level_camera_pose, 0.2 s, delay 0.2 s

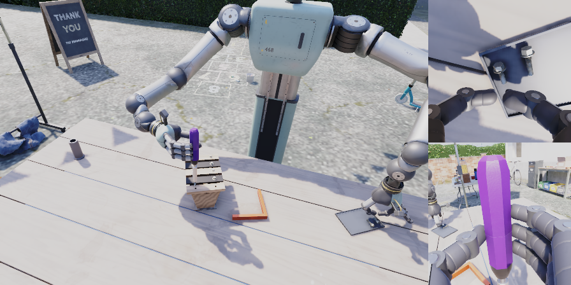R -54 505 622, 78 -1 -63, -63 -1 -78, 21, tips 0 -21 145, 23 18 146, 0 18 146, -23 18 146. L 640 784 586, 8 100 -1, -98 8 17, 5, tips 0 12 129, 23 -102 129, 0 -10 130, -23 -102 129. Base. Camera 807, 2 61 79, 100 -3 0
R486626405578499437437499422021t500500500i500500500m500500500r500500500 L660696397508600499402508517005t500500500i500500500m500500500r500500500 B500500500

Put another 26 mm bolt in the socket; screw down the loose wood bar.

R487628404578499437437499422007t500531484i500483494m500482493r500483493 Li500499500m500499500
